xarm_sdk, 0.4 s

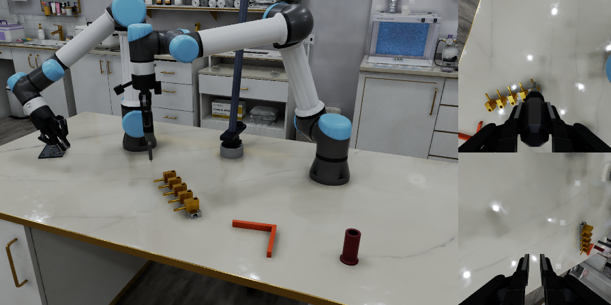R 400 -527 118, 3 61 -79, -27 77 58, 17. L 382 -160 262, 0 0 -100, -87 -49 0, 34. Camera 1453 545 674, -86 -33 -39, -36 93 1
right.set_servo_cartesian([400.3, -526.7, 117.8, 143.6, 11.1, -168.4])
right.set_gripper_position(169)
left.set_servo_cartesian([381.5, -159.6, 262.0, -179.9, 0.3, -60.9])
left.set_gripper_position(336)

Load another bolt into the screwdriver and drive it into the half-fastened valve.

right.set_servo_cartesian([378.5, -585.2, 108.7, 149.1, 0.3, -180.6])
right.set_gripper_position(209)
left.set_servo_cartesian([370.2, -150.0, 258.0, -179.9, 0.4, -55.6])
left.set_gripper_position(0)
